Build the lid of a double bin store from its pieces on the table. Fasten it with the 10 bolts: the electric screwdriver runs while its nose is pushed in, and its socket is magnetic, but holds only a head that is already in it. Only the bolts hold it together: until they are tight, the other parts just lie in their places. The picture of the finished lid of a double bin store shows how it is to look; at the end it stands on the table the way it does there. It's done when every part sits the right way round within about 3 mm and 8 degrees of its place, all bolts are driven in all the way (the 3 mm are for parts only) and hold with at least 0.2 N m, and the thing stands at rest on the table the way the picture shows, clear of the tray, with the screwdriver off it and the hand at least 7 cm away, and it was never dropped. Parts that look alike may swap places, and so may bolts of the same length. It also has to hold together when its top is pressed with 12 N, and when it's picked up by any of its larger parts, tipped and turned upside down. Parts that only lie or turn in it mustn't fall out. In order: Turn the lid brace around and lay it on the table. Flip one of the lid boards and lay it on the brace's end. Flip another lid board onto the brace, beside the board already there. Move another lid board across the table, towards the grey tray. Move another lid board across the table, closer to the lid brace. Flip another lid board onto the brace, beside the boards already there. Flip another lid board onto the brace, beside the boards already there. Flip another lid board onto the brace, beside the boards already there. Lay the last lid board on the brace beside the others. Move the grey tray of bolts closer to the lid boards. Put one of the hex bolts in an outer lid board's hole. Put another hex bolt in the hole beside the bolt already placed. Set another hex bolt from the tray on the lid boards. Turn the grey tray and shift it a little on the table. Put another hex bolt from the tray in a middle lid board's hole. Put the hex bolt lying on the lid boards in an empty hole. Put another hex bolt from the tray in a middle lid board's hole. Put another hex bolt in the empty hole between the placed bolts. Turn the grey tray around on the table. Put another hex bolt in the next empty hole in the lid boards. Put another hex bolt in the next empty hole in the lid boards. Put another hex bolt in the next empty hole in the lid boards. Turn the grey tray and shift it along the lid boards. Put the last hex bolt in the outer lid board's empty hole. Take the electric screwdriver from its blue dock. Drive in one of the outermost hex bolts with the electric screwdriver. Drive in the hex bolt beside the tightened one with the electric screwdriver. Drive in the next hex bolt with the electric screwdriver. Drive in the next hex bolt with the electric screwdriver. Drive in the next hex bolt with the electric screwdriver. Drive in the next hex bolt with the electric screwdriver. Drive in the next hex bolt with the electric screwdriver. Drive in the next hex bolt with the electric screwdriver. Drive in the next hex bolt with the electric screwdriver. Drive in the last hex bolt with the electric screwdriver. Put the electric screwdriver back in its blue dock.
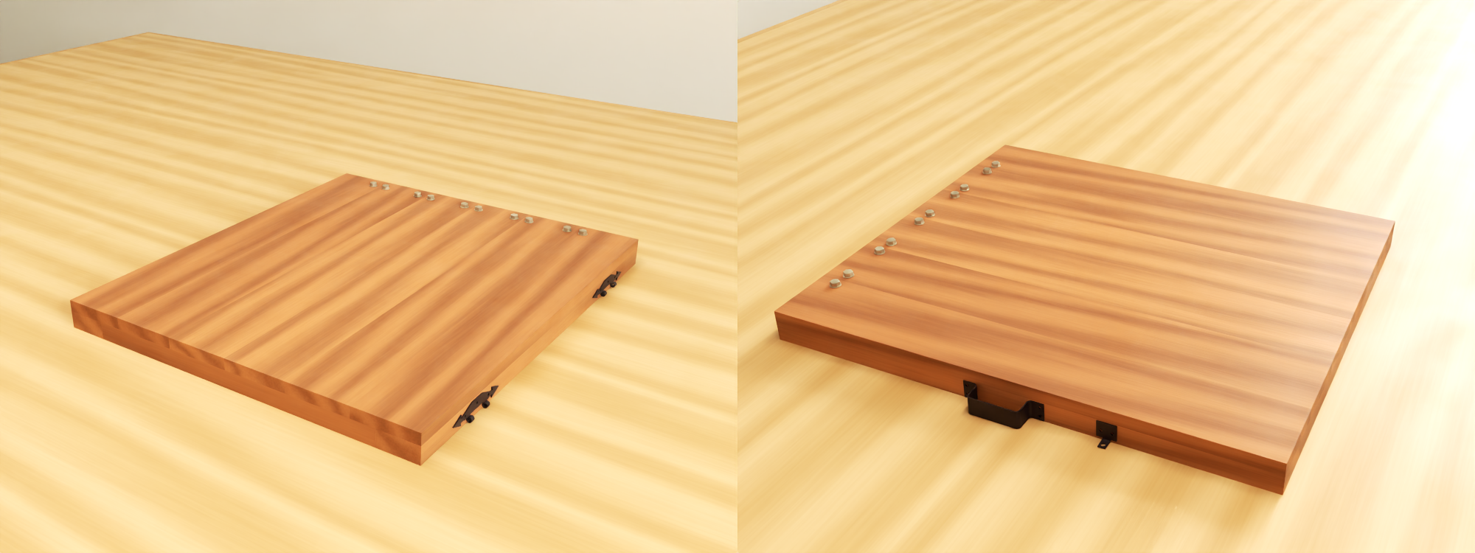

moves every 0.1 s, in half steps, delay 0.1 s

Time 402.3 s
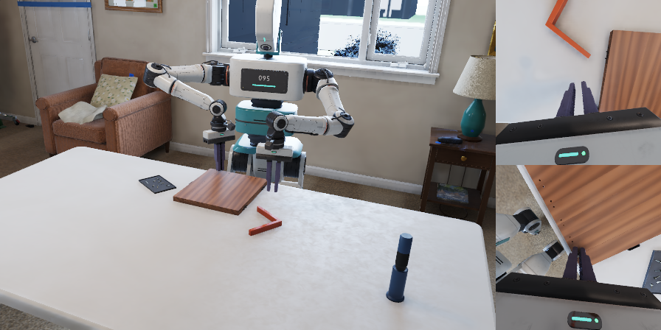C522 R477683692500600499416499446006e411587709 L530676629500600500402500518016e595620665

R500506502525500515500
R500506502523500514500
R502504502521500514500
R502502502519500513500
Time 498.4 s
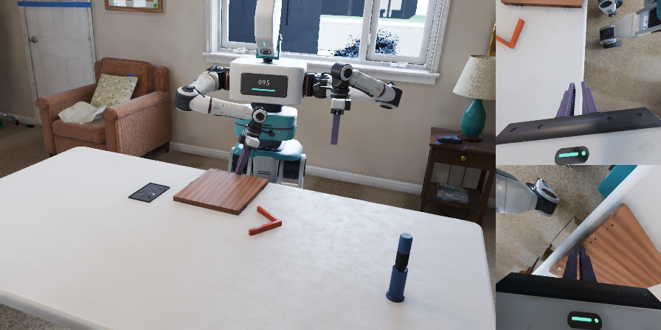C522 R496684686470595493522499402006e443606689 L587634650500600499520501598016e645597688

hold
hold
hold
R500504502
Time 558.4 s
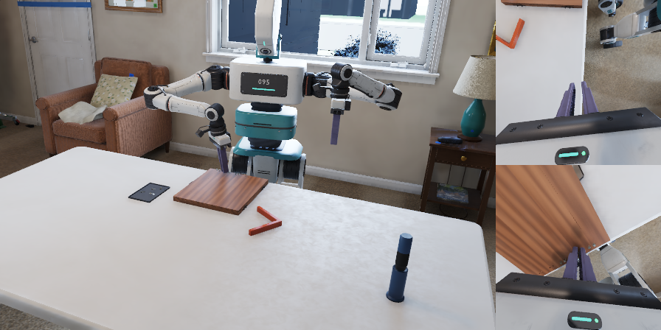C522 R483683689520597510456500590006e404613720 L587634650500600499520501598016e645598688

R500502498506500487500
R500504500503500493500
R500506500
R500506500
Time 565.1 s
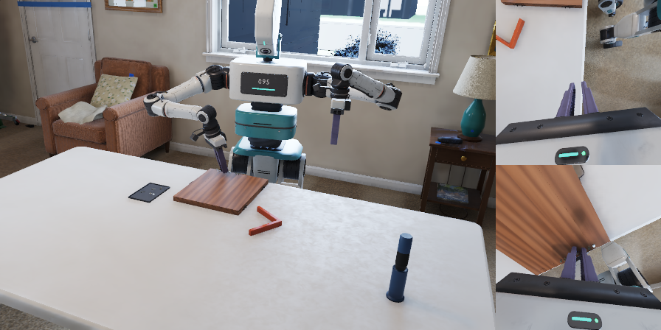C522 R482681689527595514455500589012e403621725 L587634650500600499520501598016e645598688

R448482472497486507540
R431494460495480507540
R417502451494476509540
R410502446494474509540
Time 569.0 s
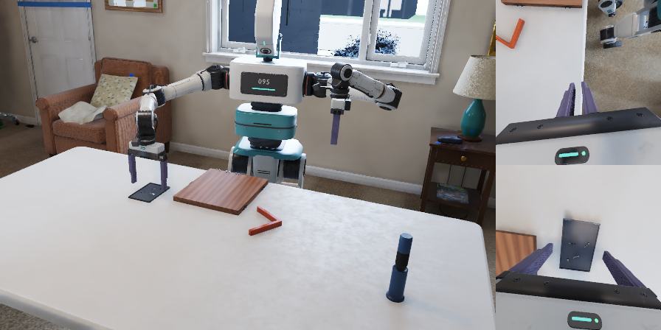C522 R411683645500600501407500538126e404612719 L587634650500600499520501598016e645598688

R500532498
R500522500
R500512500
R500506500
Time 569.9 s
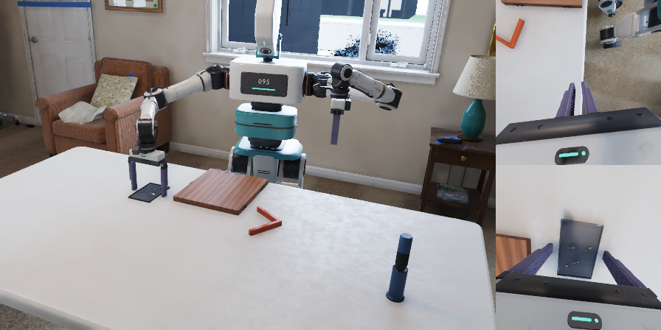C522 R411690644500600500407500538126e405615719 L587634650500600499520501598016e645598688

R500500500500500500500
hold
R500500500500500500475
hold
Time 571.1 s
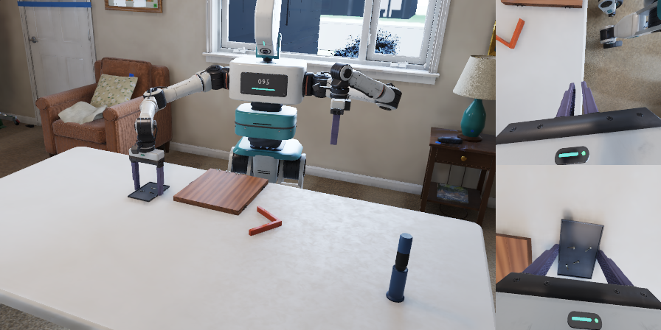C522 R411688644500600501407500538096e405615719 L587634650500600500520500598016e645598688

R502458500
R498476500
R498488500
hold
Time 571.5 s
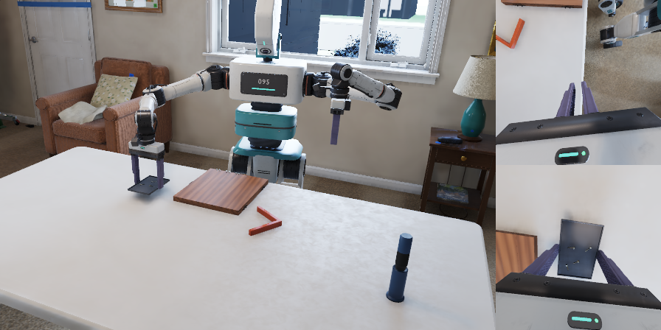C522 R411681644501600500407500538096e404612719 L587634650500600500520501598016e645598688

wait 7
R502492500
hold
R503492504500504500500
R502494510500512500500
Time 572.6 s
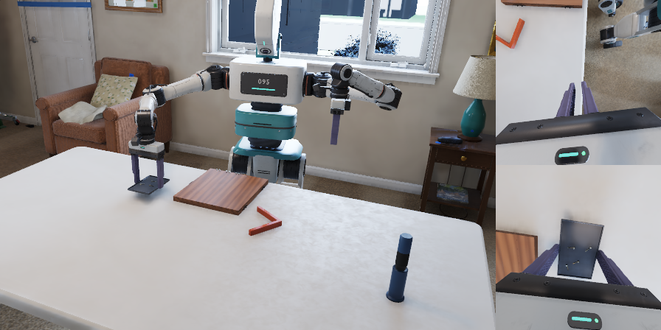C522 R411681644501600500407500538096e404612719 L587634650500600500520501598016e645598688

R504494522500526500500
R507494535500542500500
R508494543502552500500
R509496547502556500500
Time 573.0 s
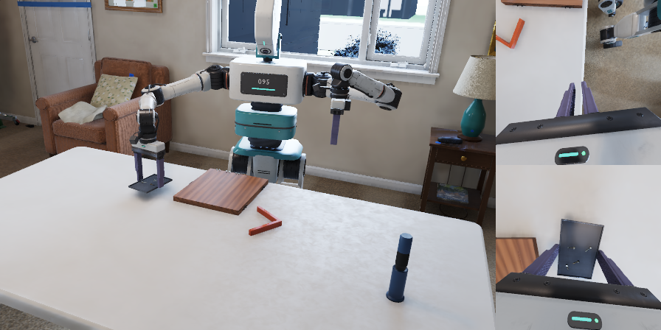C522 R412681650500600500420500560096e400612726 L587634650500600500520501598016e645598688

R509496547502556500500
R510496551502558500500
R510494551500560498500e480490543
R509494547500558498500
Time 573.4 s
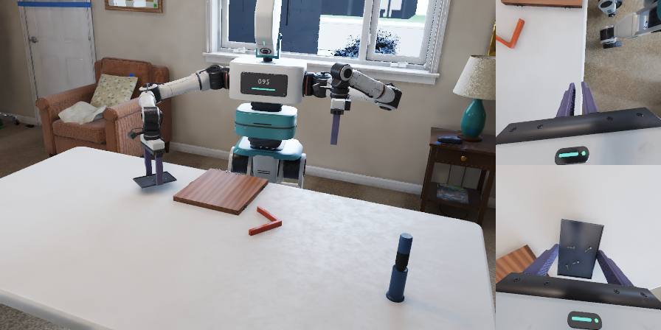C522 R414682661500600500454500589096e396612735 L587634650500600500520500598016e645598688

R511494547502558500500
R512494549502560500500
R512494551502560498500
R510494551502558498500
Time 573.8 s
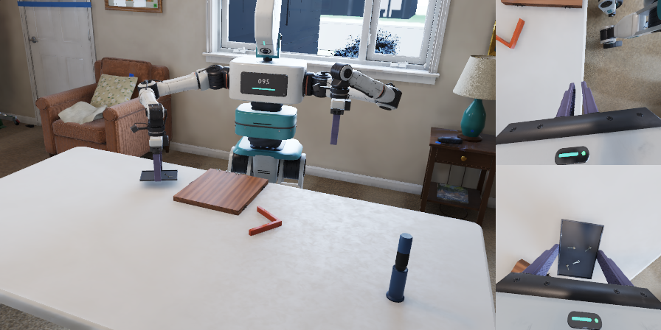C522 R416682671501600500499500600096e393611744 L587634650500600500520500598016e645598688

R510496549500556500500
R509500545500558500500
R508506539502550500500
R508516529502534500500
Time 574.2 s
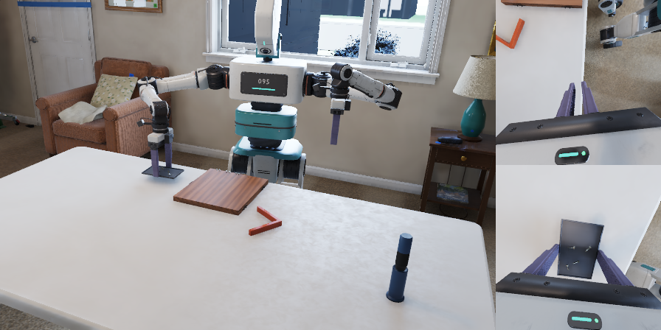C522 R418682681501600499537500593096e391609752 L587634650500600500520501598016e645598688

R505524517500520498500
R502524508
R502518502
R502510500
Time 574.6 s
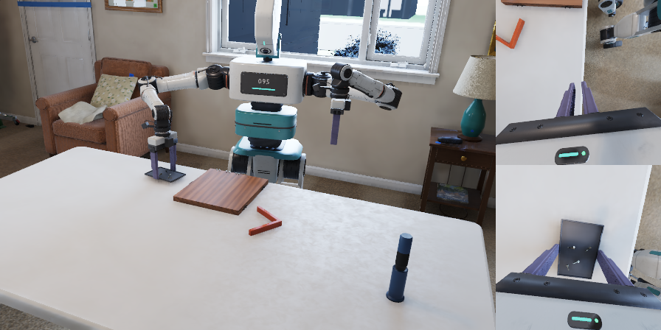C522 R419689685502600499553500585096e391610755 L587634650500600499520501598016e645598688

R500506500500500502530
hold
hold
hold
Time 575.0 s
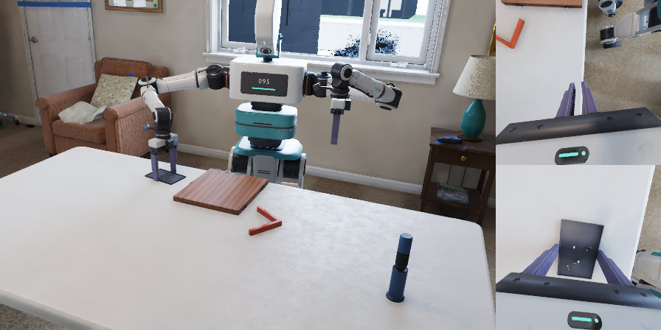C522 R419690685501600499553500585096e391610754 L587634650500600499520501598016e645598688

hold
R500502502
hold
hold
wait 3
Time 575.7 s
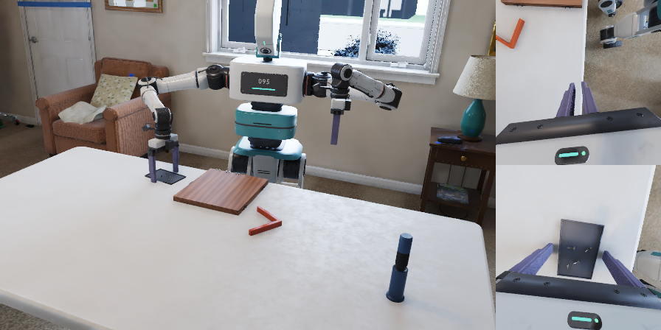C522 R419690685501600499553500585125e391610754 L587634650500600499520501598016e645598688

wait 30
R500496500
R500484500
R500466498500498500500
R502452500500492500500
R502452500500482500500
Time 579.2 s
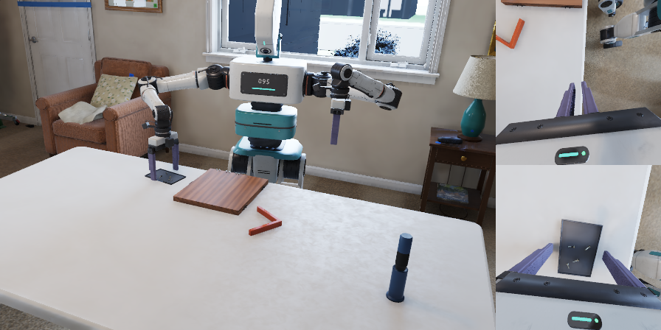C522 R419686685501600500553500585126e391609755 L587634650500600499520501598016e645598688

R502468500500470500500
R500484502500456500500
R500494502500444500500
R500500500500438500500
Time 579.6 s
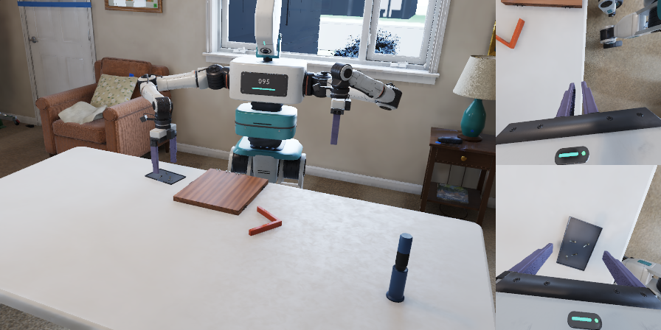C522 R419679685501600500532500595126e390607755 L587634650500600499520501598016e645598688

R500500498500438500500
R500500498500438500500
R500500498500440500500e499494496
R500500498500442500500
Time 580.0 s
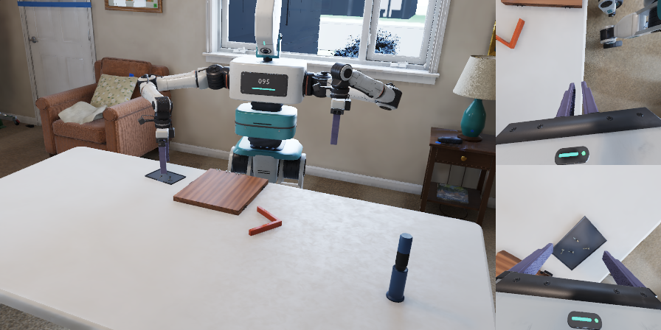C522 R419679685501600500479500598126e390607754 L587634650500600499520501598016e645598688

R498500498500440500500
R500500500500438500500
R502500500500438500500
R502500500500438500500
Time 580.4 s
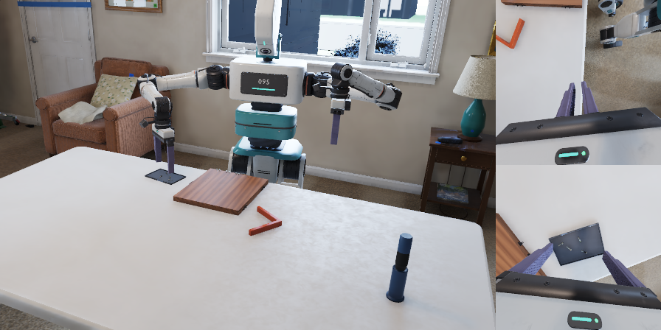C522 R419679685501600501442500581126e390607754 L587634650500600499520501598016e645598688

R500500500500438500500
R500500500500438500500
R502498500500436500500
R502498500500438500500
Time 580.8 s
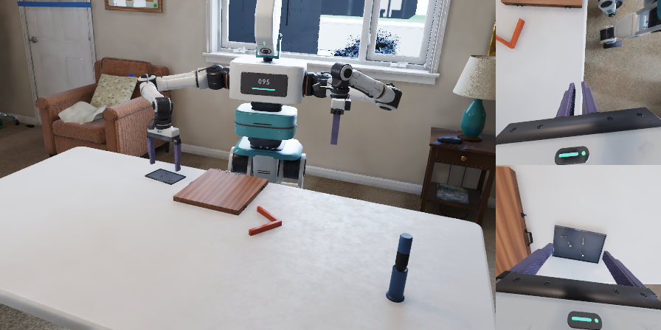C522 R420679685500600502408500539126e391607753 L587634650500600499520501598016e645598688

R500500500498442500500
R500500500498442500500
R500500500500440500500
R500500500500438500500
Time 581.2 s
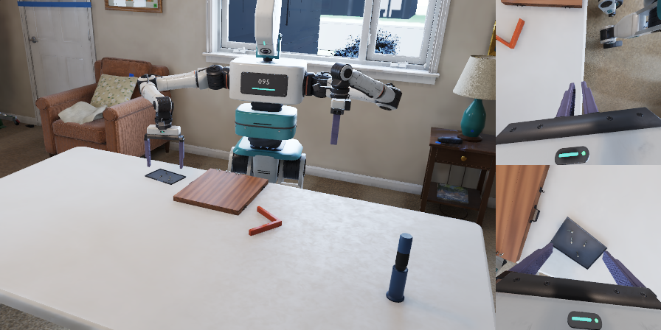C522 R420678685499600501400499494126e390607753 L587634650500600499520501598016e645598688

R500500500500438500500
R502500500500438500500e499492496
R502500500500440500500
R500498498500442500500
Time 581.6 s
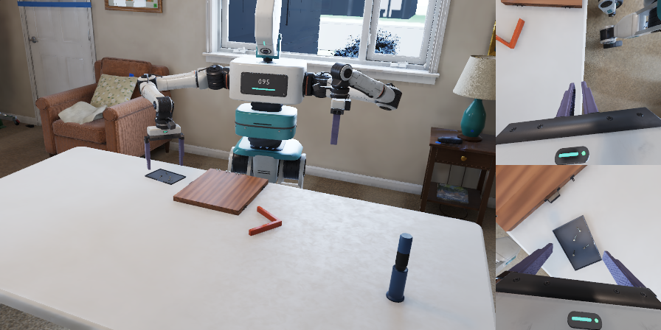C522 R420678685499600500415499448126e390606753 L587634650500600499520501598016e645598688

R500500498500444500500
R500500498500450500500
R500500500500462500500
R500500500500478500500
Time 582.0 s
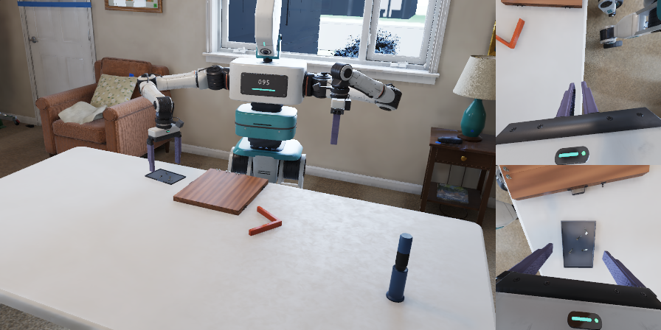C522 R420678684499600500442499419126e390606753 L587634650500600499520501598016e644598688

R500500500500492500500
hold
hold
hold
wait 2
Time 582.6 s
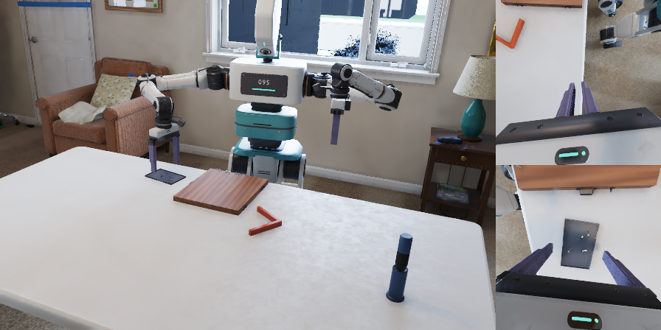C522 R420678685499600500447499415126e390606753 L587634650500600499520501598016e644598688

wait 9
R500508500
R498516500500500498500
R498528498
R498538498500500498500
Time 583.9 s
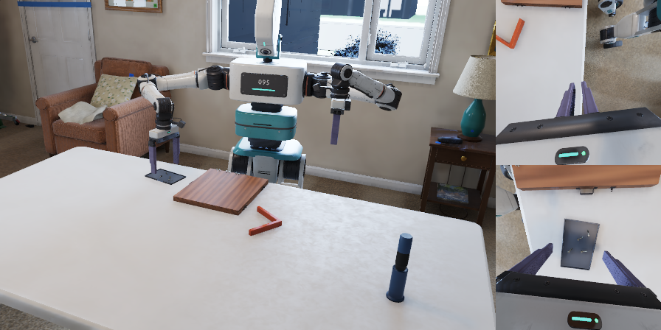C522 R420680684499600500447500415126e390607753 L587634650500600499520501598016e645598688

R498540500498500498500
R498536502498500498500
R498524502
R500512500
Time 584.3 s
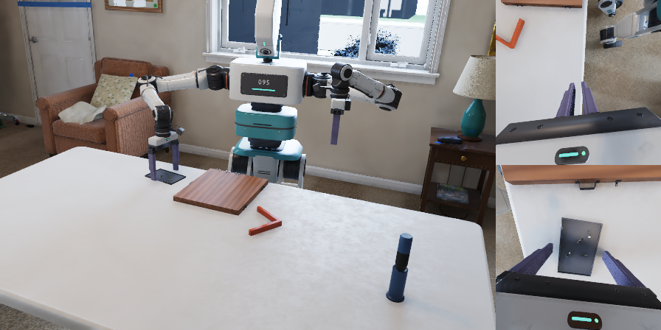C522 R419688685501600499447500415126e391609754 L587634650500600499520501598016e645598688

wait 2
R500500500500500500460
R500500500500500500460
R500500500500500500460
hold
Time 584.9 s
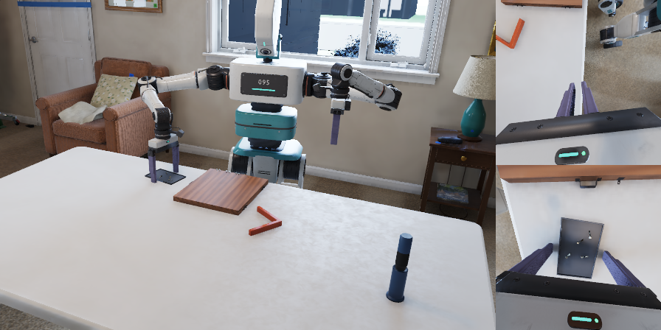C522 R419690685501600499447500415126e391609754 L587634650500600499520501598016e644598688

hold
R500500500500500500473
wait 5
R500494498
R500486498
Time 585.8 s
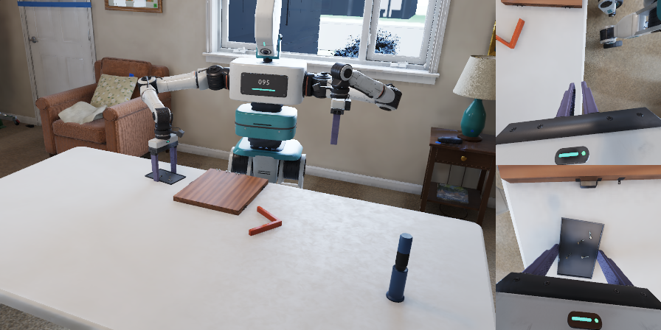C522 R419690685501600499447500415096e391609754 L587634650500600499520501598016e645598688

R500468498
R502454498
R502454500
R502466500
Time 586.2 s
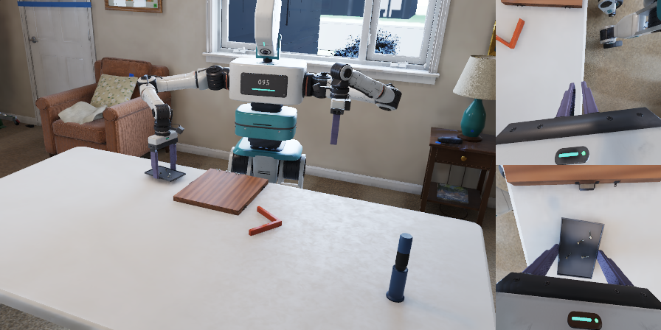C522 R419685684501600499447500415096e390608754 L587634650500600499520501598016e644598688

R502480500
R500490502
hold
hold
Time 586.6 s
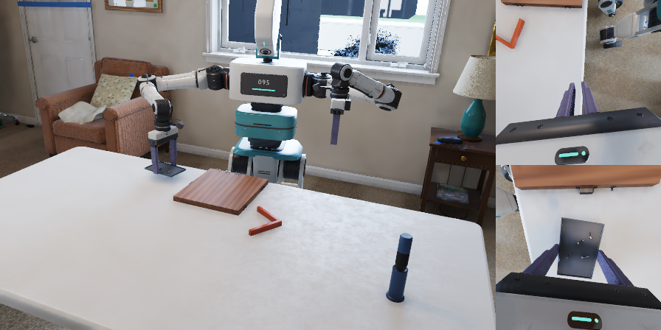C522 R419681685501600499447500415096e390607754 L587634650500600499520501598016e644598688

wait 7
R500494498
R498496490500508500500
R496496480500518500500
R495496466500530500500
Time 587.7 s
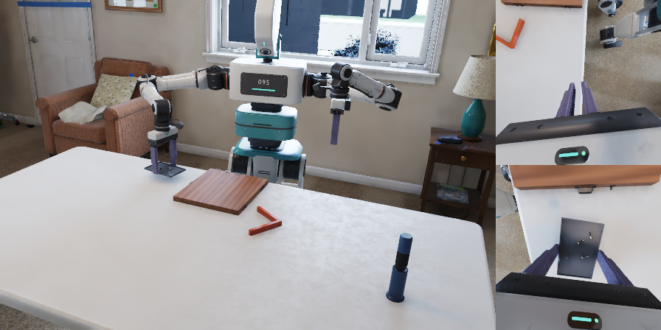C522 R419681684501600499445500416096e390607754 L587634650500600499520501598016e644598688

R493496453500542502500
R489494441500552502500
R486494438498556500500
R485494436498556500500
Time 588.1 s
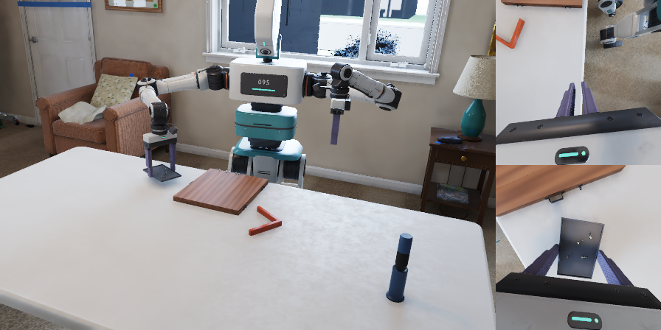C522 R417682674500600500422500438096e392610745 L587634650500600499520501598016e644598688

R483492436500556502500e520504445
R483492434500558502500
R485494434498558502500
R488498437500556500500
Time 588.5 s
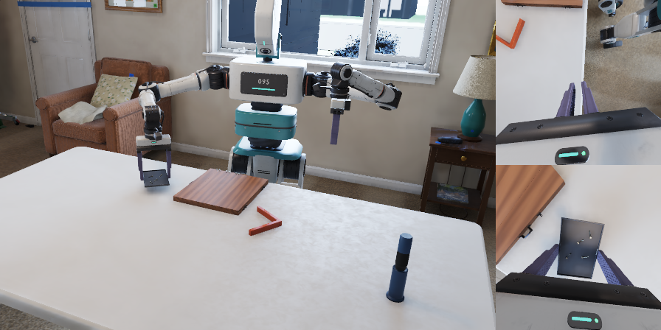C522 R413682658500600501401500484096e399613729 L587634650500600499520501598016e645598688

R489500443500550500500
R492512459498538502500
R495522474498524502500
R498526490500510500500
